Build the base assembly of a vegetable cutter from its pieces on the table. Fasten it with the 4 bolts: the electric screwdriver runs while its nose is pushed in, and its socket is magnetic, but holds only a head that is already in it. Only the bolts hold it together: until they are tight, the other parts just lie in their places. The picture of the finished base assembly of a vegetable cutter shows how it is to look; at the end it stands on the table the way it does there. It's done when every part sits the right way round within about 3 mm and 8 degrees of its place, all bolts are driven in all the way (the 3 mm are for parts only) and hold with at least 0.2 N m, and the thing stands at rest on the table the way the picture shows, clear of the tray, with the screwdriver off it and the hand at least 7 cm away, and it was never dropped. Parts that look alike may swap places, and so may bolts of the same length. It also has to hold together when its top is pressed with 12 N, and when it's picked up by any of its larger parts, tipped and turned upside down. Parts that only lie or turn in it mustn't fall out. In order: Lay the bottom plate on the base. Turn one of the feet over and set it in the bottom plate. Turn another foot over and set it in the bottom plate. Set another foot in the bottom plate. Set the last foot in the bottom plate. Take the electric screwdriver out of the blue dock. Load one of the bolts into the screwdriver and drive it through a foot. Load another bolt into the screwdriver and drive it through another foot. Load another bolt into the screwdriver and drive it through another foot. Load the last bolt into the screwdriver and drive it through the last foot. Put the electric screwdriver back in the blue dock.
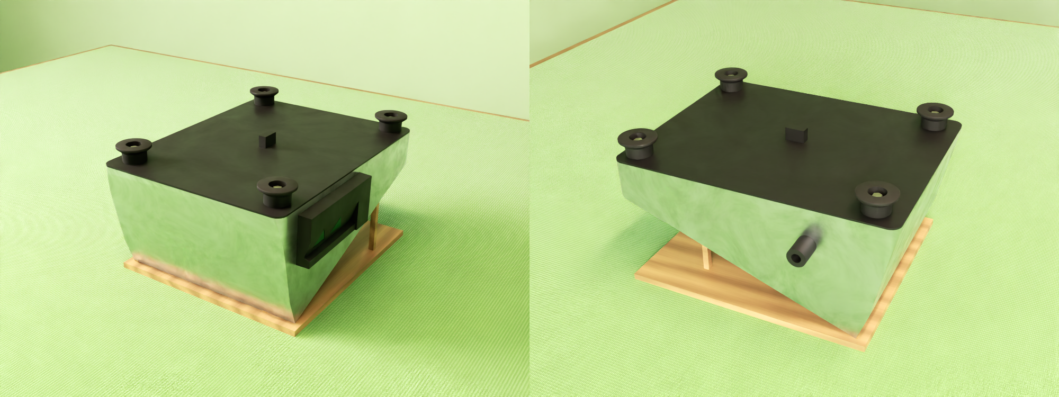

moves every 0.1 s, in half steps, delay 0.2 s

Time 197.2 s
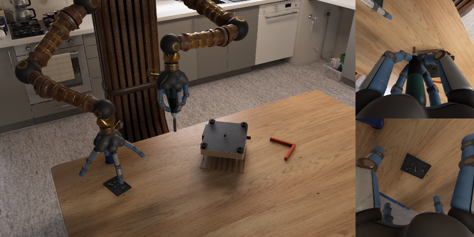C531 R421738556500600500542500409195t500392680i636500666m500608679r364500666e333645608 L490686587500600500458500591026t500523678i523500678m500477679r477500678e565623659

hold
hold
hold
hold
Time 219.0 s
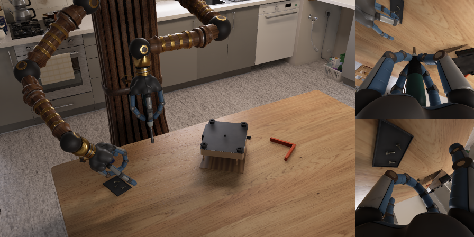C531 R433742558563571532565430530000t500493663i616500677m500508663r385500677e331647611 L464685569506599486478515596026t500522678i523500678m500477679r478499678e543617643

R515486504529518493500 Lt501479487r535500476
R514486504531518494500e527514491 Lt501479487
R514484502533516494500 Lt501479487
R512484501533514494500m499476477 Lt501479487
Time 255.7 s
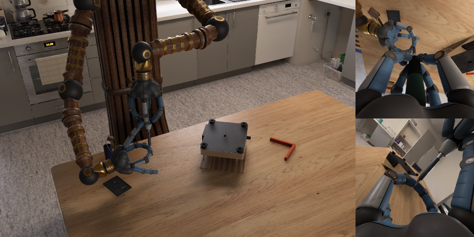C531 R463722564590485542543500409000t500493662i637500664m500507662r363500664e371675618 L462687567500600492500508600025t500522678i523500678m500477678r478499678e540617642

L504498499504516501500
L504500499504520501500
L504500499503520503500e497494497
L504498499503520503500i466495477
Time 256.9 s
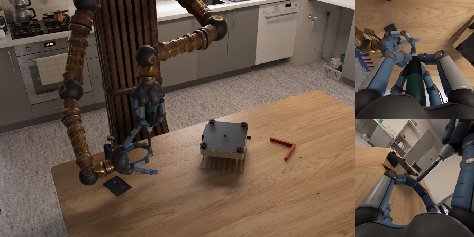C531 R463722564590485542542500409000t500492662i637500664m499508662r363500664e371675618 L464689564496600500540501592025t500522678i523499678m500477678r478499678e538616641

Ri498500502m501495497r502500502 L501498496501520502500
Rt500506495i497500502m501494497r503500502 L501500496501520502500e484494491
Rt500507494i497500502m501493496r503500502 L501500496501518502500
Ri497500502r503500502 L501500496501518502500
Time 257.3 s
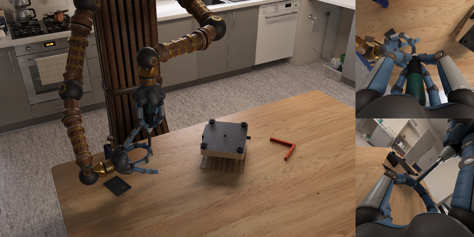C531 R463723564590485542542500409000t500492662i636500665m500508662r364500665e371675618 L464689563495600503554500584025t500522678i523499678m500477678r478500678e537616641

Ri498500502m501492495r502500502 L502500499501514502500
Rt500508493i497500502m501491494r503500502 L500498506498496499500
Rm501490494r503500502 L499498512494476498500
Rt500509492i499500501m501490493 L498498514492468498500
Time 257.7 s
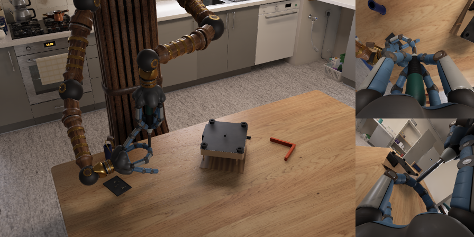C531 R463723564590485542543500409000t500492662i633500667m500508663r367500667e372675618 L464689562494600506563499578025t500522678i523499678m500477678r478500678e534615640

Ri497500502m502489492r502500501 L498498514492468498500e511504505
Rt500510491m502488492r503500502 L497498512494468498500
Ri499500500m502487491r503500502 L497498510494466498500
Rt500511490i498500501m501487490r503500502 L497498510494466498500
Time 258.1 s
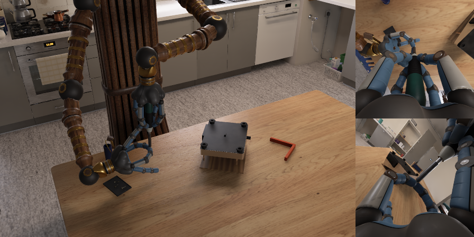C531 R463722564589485542543500410000t500492662i631500669m500507663r370500670e372675618 L464689564496600501543501590025t500522678i523499678m500477678r478500678e538616641

Ri496500502m501488491 L497498512494468498500e504504501
Rt500510491m501489492 L497498512494468498500
Ri496500502m501488491 L497498510494472498500
R501494504t500511490 L498498506496484499500
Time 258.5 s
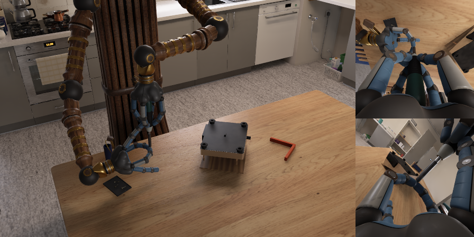C531 R463723564589485542543500410000t500492662i630500670m500507662r373500672e371675618 L463689566498600496518504598025t500522678i523499678m500477678r478499678e539617642

Ri496500502m501487490r501500501
Rt500512489m501486490r502500501
Ri496500503m502485489
Rt500513488i495500503m502485488
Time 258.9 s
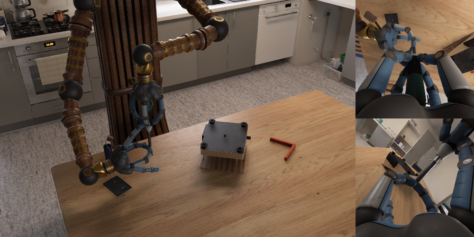C531 R463722564589485542543500410000t500492662i628500670m500507662r373500672e371676618 L463689566499600495508505600025t500522678i523499678m500477678r478500678e540617642

Ri494500504m502484487r503500501 L501498504
Rt500512489i492500504m502486490r505500502
Rt500509492i491500505m502491494r507500503
Rt500507493m502494496r506500503
Rt500506494i491500505m502496498
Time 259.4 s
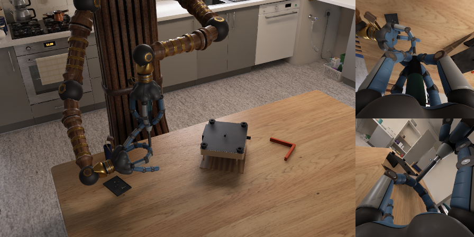C531 R463722564589485542543500410000t500492662i628500671m500507663r378500674e371676618 L463689566499600494508506600025t500522678i523499678m500477678r478500678e540617642

Rt500504497i493500504m502498499r499500500
Ri494500503r497500499 Lm500537474
Rt500503497i496500502m501498499r495500498
Rt500502498i498500501r494500497
Ri501500500r493500496
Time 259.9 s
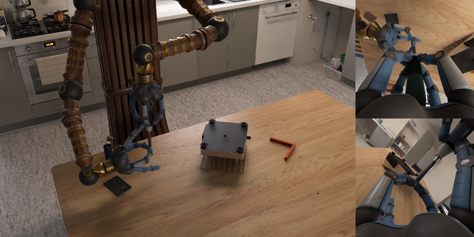C531 R463722564589484542543500409000t500492662i626500672m500508663r382500676e371676618 L463689566499600494508506600025t500522678i523499678m499477678r478500678e540618642

Ri502500499r493500496
Rt500501498i504500498m501499499r493500496
Ri505500497r494500496
Ri505500497r495500496 L499494502
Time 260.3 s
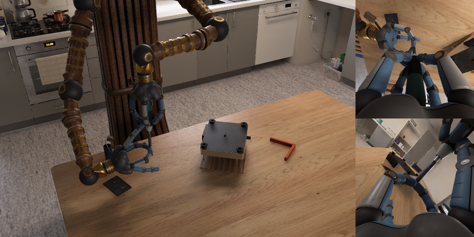C531 R463722564589484542543500409000t500492662i628500671m500508663r374500672e371676618 L463689566499600494508506600025t500522678i523499678m500477678r478500678e540617642

Ri504500497r496500497 L499486502
Rt500501499r496500498 L499478502
Ri503500498m500499500r497500498 L498476501
Rr498500499 L497478503498498499500
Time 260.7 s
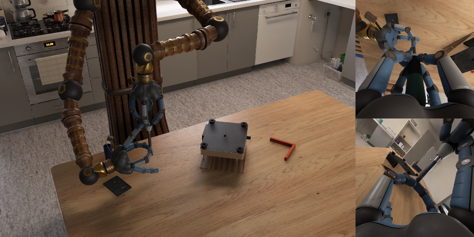C531 R463722564589485542543500410000t500492662i633500668m500508662r368500668e371676618 L463688566500600494508506600025t500522678i523499678m500477678r478499678e540617642

L498482506498496499500
R501498504t500502499 L500486506498494499500e499490498
Ri500500499 L502490507498490499500
L502494509498490499500
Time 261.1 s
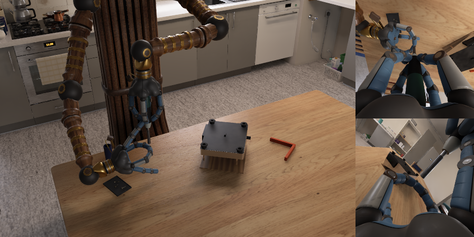C531 R463722564590485542543500410000t500491662i636500666m500508663r364500666e371676618 L462684566500600494507506600025t500522678i523499678m500477678r478499678e540615642

L502496509496490499500
Rr499500499 L504496509496490499500
Ri501500500 L503496511498490499500i466497477
L503494511498490499500
